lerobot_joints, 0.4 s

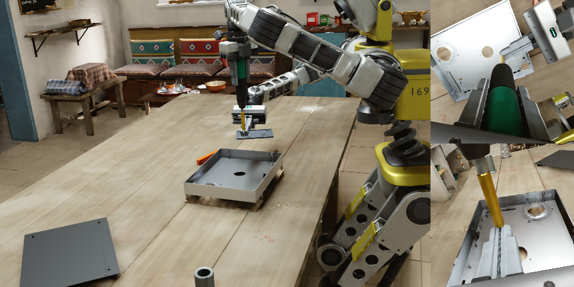R joints 51 57 -70 106 -41 39 -80, 419 -71 151, 9 95 -29, 100 -9 0, 1. L joints 119 1 -96 73 -61 93 21, 421 -59 323, 0 0 -100, -77 -64 0, 31. Torso joints 368. Base. Camera 238 1359 647, 18 -92 -34, -98 -16 -7
{"right_j1.pos": 50.9, "right_j2.pos": 57.3, "right_j3.pos": -69.5, "right_j4.pos": 106.0, "right_j5.pos": -41.4, "right_j6.pos": 38.7, "right_j7.pos": -80.1, "right_grip.pos": 1, "left_j1.pos": 119.0, "left_j2.pos": 1.0, "left_j3.pos": -96.2, "left_j4.pos": 72.8, "left_j5.pos": -60.6, "left_j6.pos": 93.3, "left_j7.pos": 21.1, "left_grip.pos": 29, "t1.pos": 368.2, "forward.pos": 0.0, "left.pos": 0.0, "turn_left.pos": 0.0}

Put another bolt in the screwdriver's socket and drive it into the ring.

{"right_j1.pos": 50.8, "right_j2.pos": 57.4, "right_j3.pos": -69.5, "right_j4.pos": 106.1, "right_j5.pos": -41.4, "right_j6.pos": 38.7, "right_j7.pos": -80.2, "right_grip.pos": 0, "left_j1.pos": 119.2, "left_j2.pos": 0.9, "left_j3.pos": -96.2, "left_j4.pos": 72.8, "left_j5.pos": -60.8, "left_j6.pos": 93.4, "left_j7.pos": 21.1, "left_grip.pos": 0, "t1.pos": 368.3, "forward.pos": 0.1, "left.pos": -0.2, "turn_left.pos": 0.0}
